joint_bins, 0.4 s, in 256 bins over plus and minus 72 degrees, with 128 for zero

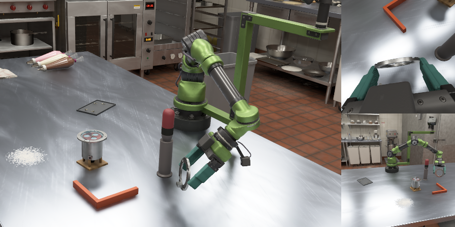R joints -47 56 35 74 -102 96 95, 340 424 74, 61 -28 -74, -41 -91 1, 90. Camera 1037 1230 657, -57 -74 -36, -81 59 6

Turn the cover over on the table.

120 139 120 114 127 139 133 230
